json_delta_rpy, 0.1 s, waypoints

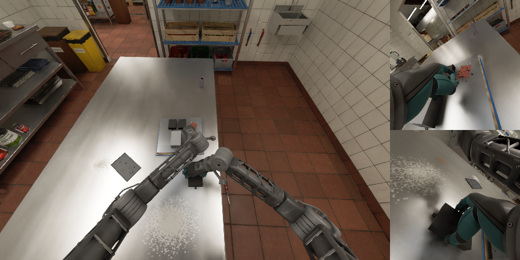R 401 -4 791, 0 0 -100, -3 100 0, 62, tips 15 10 124, 21 87 126, 4 87 125, -12 89 122. L 630 25 800, 16 7 -99, -90 -40 -17, 0, tips 33 -78 94, 28 -109 121, 6 -40 64, -10 -38 58. Base. Head 0 57. Camera 230 0 1480, 55 0 -84, 0 -100 0

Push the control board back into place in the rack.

{"right": {"position": {"x": 0.1, "y": 0.2, "z": 0.8}, "rotation": {"roll": -0.2, "pitch": -0.2, "yaw": -0.4}, "grip": 0.49, "thumb": {"thumb_x": -0.3, "thumb_y": 18.0, "thumb_z": -2.0}, "index": {"index_x": 0.0, "index_y": -9.0, "index_z": 0.0}, "middle": {"middle_x": 0.4, "middle_y": -8.1, "middle_z": -0.7}, "ring": {"ring_x": -0.4, "ring_y": -2.0, "ring_z": -0.1}}, "left": {"position": {"x": 0.0, "y": -1.0, "z": -6.0}, "rotation": {"roll": 0.0, "pitch": 0.0, "yaw": -0.1}, "thumb": {"thumb_x": 0.1, "thumb_y": 0.0, "thumb_z": -0.3}, "index": {"index_x": 0.5, "index_y": 0.3, "index_z": -0.2}, "middle": {"middle_x": 0.0, "middle_y": 0.0, "middle_z": -0.1}, "ring": {"ring_x": 0.0, "ring_y": 0.0, "ring_z": -0.1}}, "base": {"forward": 0.0, "left": -0.2, "turn_left": 0.0}, "head": {"pan": 0.7, "tilt": 0.0}}
